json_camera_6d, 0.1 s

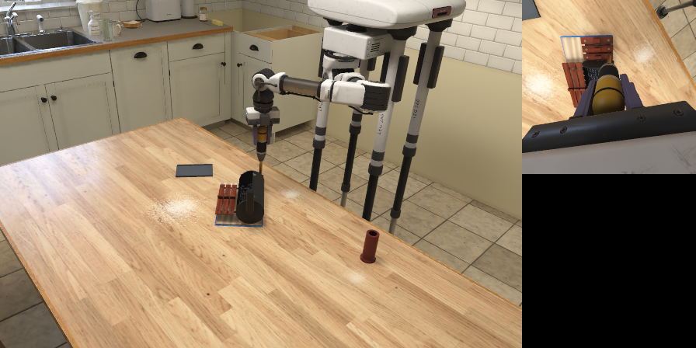R 3 -119 1562, -3 86 50, 98 -7 19, 36. Base. Camera 891, 4 -87 -50
{"arm": {"position": [0.003, -0.119, 1.562], "rotation": [-0.197, -0.497, 0.845, 0.980, -0.071, 0.186], "gripper": 0.036}, "base": [0.000, 0.000, 0.000]}

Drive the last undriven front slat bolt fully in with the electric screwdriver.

{"arm": {"position": [0.003, -0.119, 1.562], "rotation": [-0.196, -0.497, 0.845, 0.980, -0.070, 0.187], "gripper": 0.000}, "base": [0.000, 0.000, 0.000]}
